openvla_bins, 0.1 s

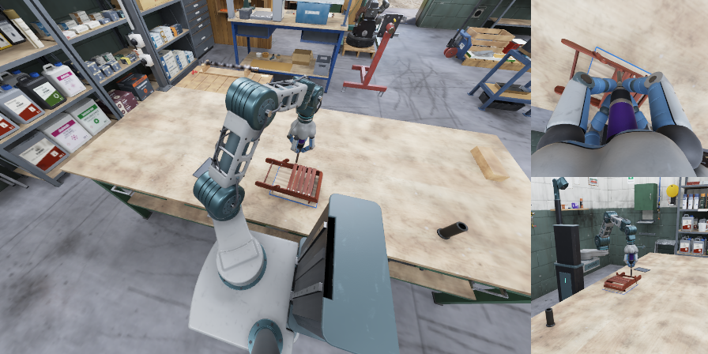R 157 -136 824, 2 57 82, 79 49 -36, 20, tips 0 -20 155, 20 0 155, 0 19 155, -19 0 154. Base. Head -75 54. Camera 776, 0 -59 -81

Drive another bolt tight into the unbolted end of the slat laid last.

128 128 128 128 128 128 8 128 128 128 128 128 128 128 128 128 128 128 128 128 128 128 128 128
